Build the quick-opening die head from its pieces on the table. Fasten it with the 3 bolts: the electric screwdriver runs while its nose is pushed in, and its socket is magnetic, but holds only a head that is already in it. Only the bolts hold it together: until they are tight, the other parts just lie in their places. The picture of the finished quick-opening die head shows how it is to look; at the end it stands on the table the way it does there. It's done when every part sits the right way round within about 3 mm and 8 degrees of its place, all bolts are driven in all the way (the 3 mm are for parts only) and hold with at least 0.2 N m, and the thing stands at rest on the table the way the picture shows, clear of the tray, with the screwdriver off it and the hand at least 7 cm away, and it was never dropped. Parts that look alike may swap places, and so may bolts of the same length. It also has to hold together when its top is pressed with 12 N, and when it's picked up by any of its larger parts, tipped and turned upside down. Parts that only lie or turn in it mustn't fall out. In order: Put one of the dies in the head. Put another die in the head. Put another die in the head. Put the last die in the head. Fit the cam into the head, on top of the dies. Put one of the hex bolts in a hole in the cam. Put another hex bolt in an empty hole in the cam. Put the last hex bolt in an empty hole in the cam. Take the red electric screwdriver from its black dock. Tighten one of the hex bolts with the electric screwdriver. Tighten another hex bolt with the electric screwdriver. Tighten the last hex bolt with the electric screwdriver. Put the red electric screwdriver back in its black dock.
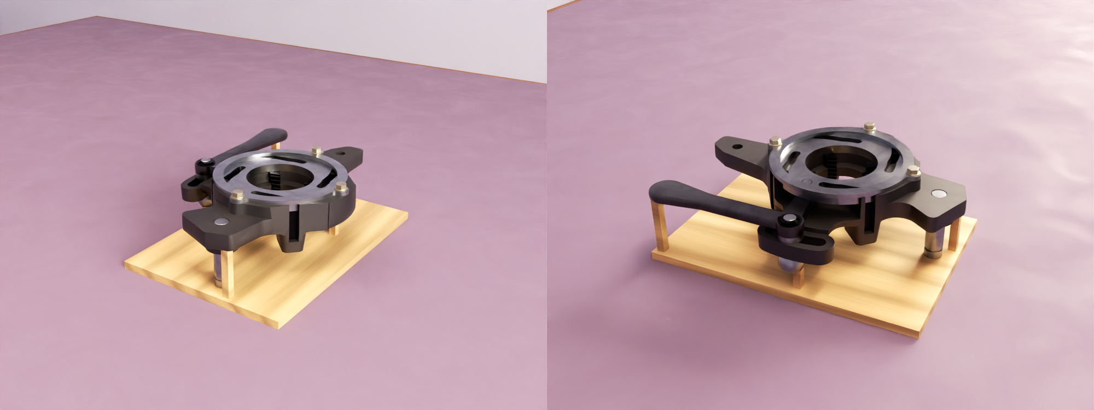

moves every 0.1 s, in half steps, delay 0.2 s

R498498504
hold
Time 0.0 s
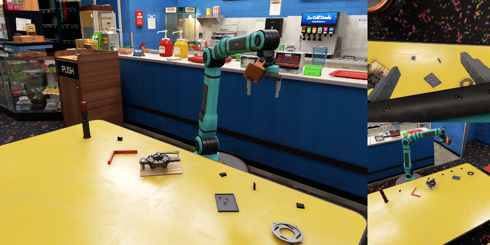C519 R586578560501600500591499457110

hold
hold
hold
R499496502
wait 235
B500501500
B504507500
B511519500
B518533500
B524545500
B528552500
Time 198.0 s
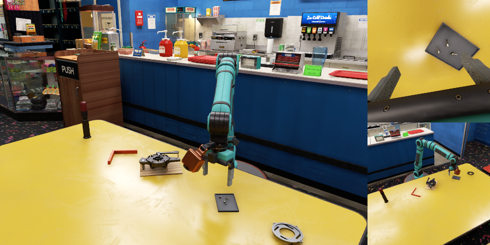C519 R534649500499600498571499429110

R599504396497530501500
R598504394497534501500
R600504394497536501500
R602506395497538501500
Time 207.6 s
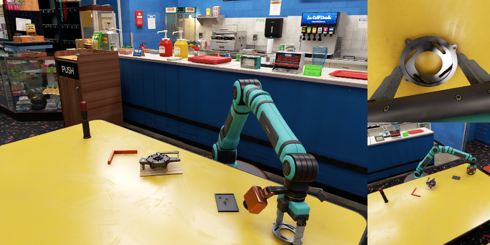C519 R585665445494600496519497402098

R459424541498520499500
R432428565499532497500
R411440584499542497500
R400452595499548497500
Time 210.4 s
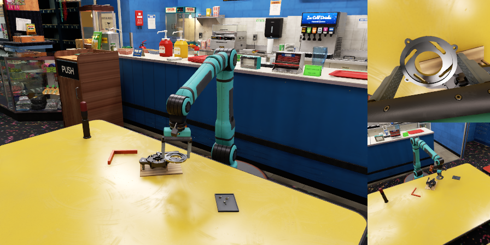C519 R489642539494600497400494492098

R417510585499542502500
R440518562499530502500
R465524537499520502500
R484520517
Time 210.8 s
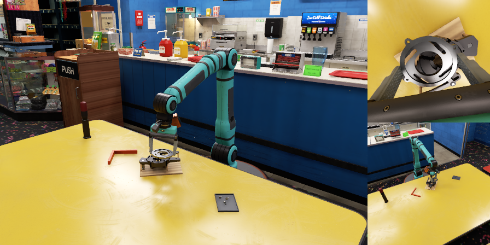C519 R474644554493600497402494518098

R495510507
hold
hold
hold
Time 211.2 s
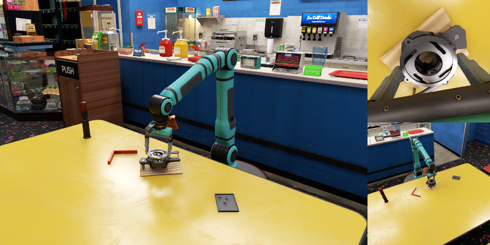C519 R469647558492600498404493527098

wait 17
R502502501
R503510499501500498500
R503514499
R503514499
R503510499500498500500
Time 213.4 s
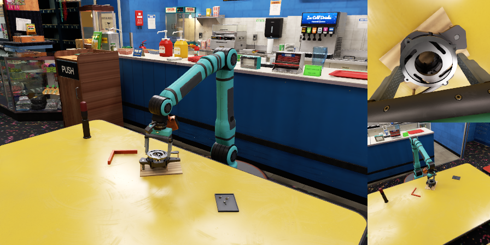C519 R469648558492600498404493527098

R503506499497498501500
R503506499497496501500
R504506502497494501500
R504504502497490501500
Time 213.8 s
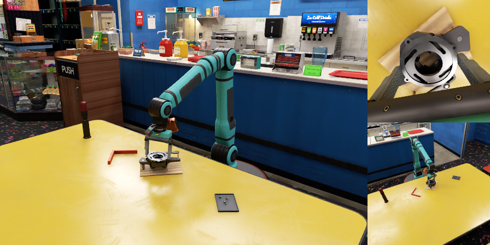C519 R469650558493600498404494526098

R504504502497488501500
R502502501497486501500
R501502503497486501500
R501504503497484501500
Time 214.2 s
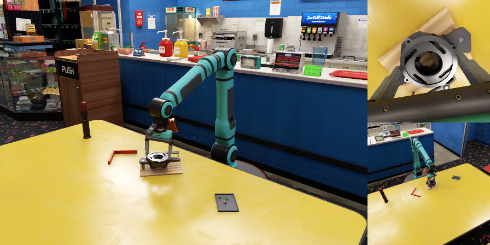C519 R469650558492600496403493523098

R501504503499484502500
R501502503499484502500
R501502503499486502500
hold
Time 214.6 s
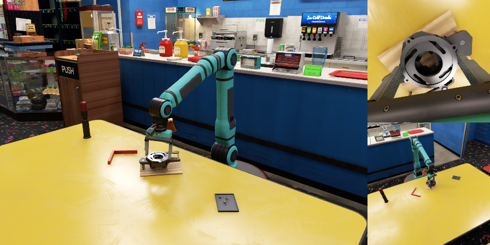C519 R469651558493600494401494516098

R501502503501498503500
R501502503501506503500
R501502503501514503500
R502502501501520503500
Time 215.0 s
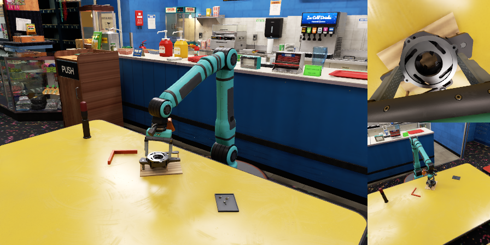C519 R469651558494600493401494511098

R502502501499524502500
R502502501499524502500
R502502501499524502500
R502502501499520502500
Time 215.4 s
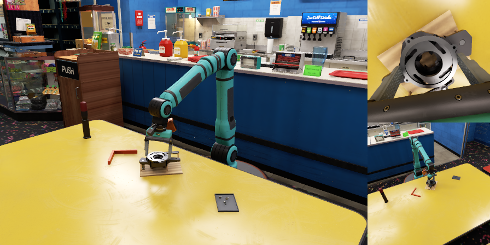C519 R469651558493600494402494518098

R502502501500514500500
R502502501501508498500
R502502501500502494500
R502500501499500491500
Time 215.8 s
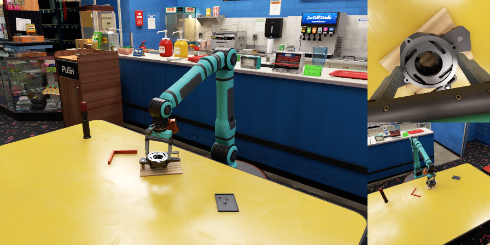C519 R469651558493600495404495529098

R501500503500500489500
R501498503499502487500
R501500503499502487500
R500500500499504487500
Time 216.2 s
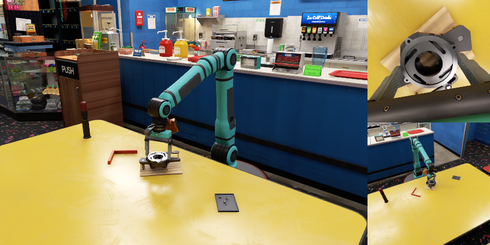C519 R469651558496600495404498530098

R499502502500504489500
R499502502501500492500
R499502502502496494500
R499504502503490497500
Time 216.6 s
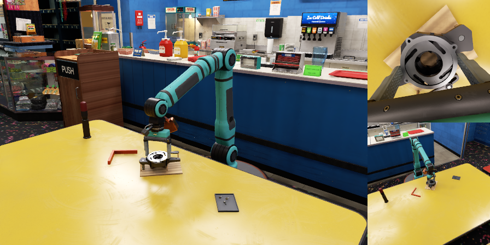C519 R469650558502600495405504531098

R499504502503486497500
R499504502503484497500
R499502502503482497500
R497502501503482499500
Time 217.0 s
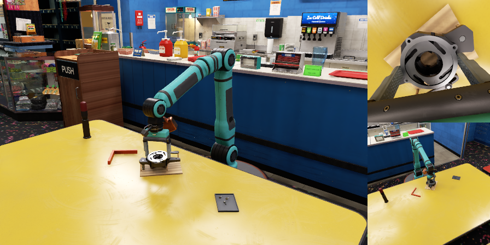C519 R469651558505600497404505527098

R497502501503482499500
R497502501502482501500
R497502501502482501500
R497502501502482501500
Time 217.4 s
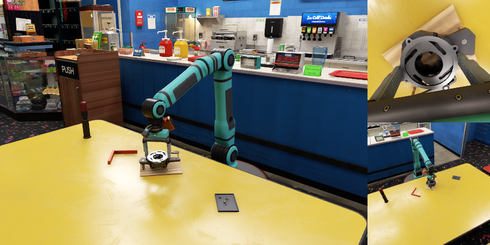C519 R469651558506600499402506520098

R497502501503484499500
hold
R497504501500496500500
R497504501500506500500
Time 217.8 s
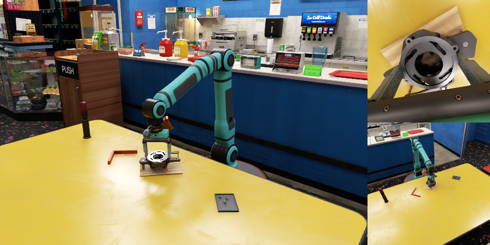C519 R469651558505600500401505512098

R497502501498514499500
R497502501501520498500
R499502502501524498500
R498502504501526498500
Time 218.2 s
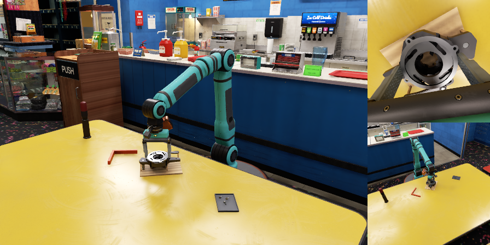C519 R469651558505600500401505512098

R498502504500524500500
R498502504500520500500
R498504504500514500500
R499502502500508504500
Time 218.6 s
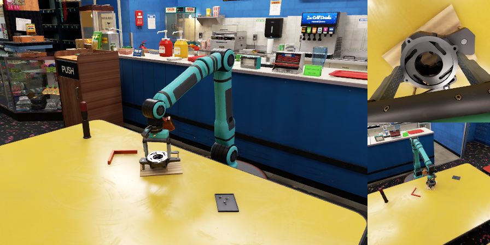C519 R469651557505600499403505525098

R501502503500502506500
R501502503499498508500
R501502503500496506500
R501502503500496506500
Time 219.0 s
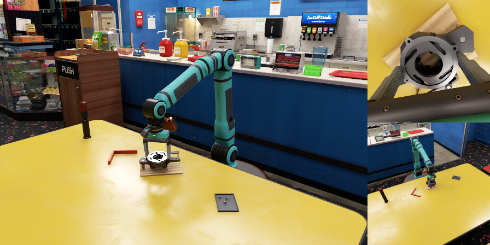C519 R469651557503600499404503529098

R501502503500498504500
R501502503498502504500
R500502504499504502500
R498502504
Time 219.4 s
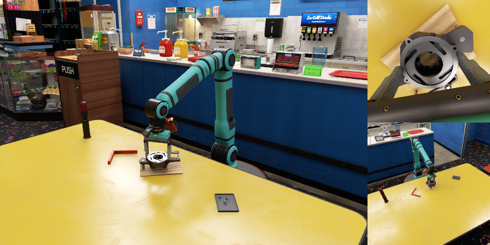C519 R469651558500600499404500528098

R499504502
hold
R501504503500500500500
hold
hold
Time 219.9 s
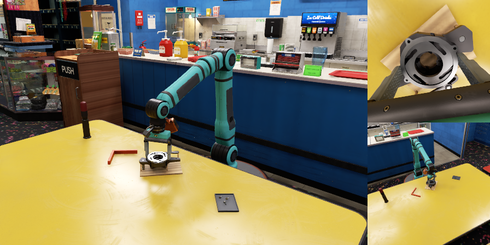C519 R469651558498600498404499529098

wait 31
R501502503
R499500502
hold
R499496502
R499494502
R499492502
R499490502
R499488502
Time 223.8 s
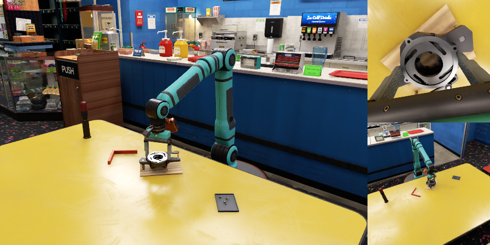C519 R469651558499600498404500529098

R499488502
R499488502497498497500
R502488501492496492500
R503488499488496488500
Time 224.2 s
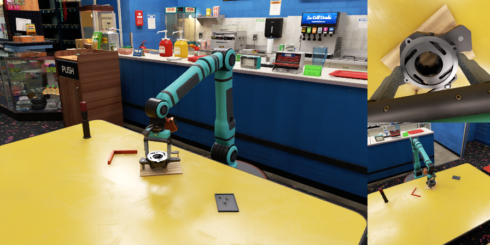C519 R469650558499600498404499529098

R503490499486496486500
hold
hold
hold
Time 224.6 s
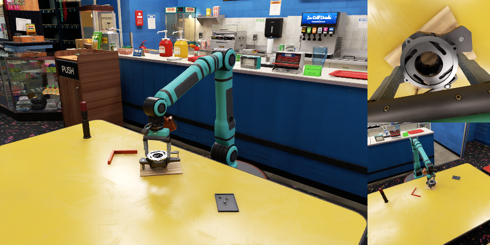C519 R469649558504600494404505527098

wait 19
R504498502
R504498502498500499500
R504500500
R504504502
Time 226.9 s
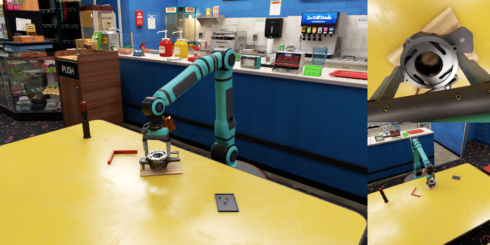C519 R469649557507599491404509526098

R502506501500498500500
R502508501
R500506500503496499500
R502508501501494498500
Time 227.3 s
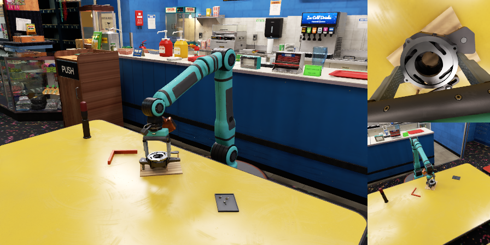C519 R469650557507599491404509526098

R500506500501490498500
R500504500499488497500
R500502500502486496500
R502504501502484496500
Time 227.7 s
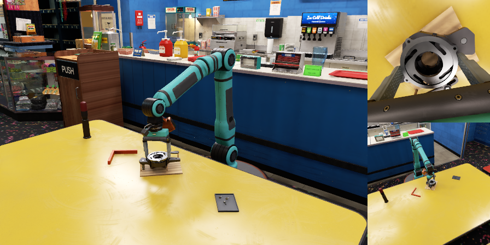C519 R469650558506600493403508523098

R502504501502484496500
R502504501501484498500
R502504501501484498500
R502502501501484498500
